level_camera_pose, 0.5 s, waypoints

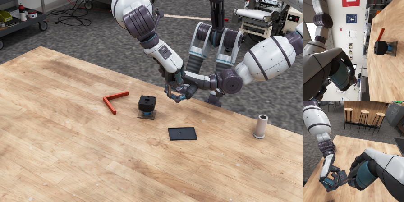R 82 633 1095, 5 90 43, 74 25 -62, 25, tips 22 33 154, 34 79 155, 9 79 154. L 87 760 1159, -75 44 -50, 66 43 -62, 0, tips 25 -53 132, 28 -66 135, 9 -56 79. Base. Camera 1699, 1 56 83, 100 -3 0
R521658524505590543574525438025t500500500i500500500m500500500 L522690540425544450566543438000t500500500i500500500m500500500 B500500500

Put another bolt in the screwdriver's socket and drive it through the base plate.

R517657532504593535573521435010t503532490i496482494m499484493 L525688542426544450567544439000t500498499i500503498
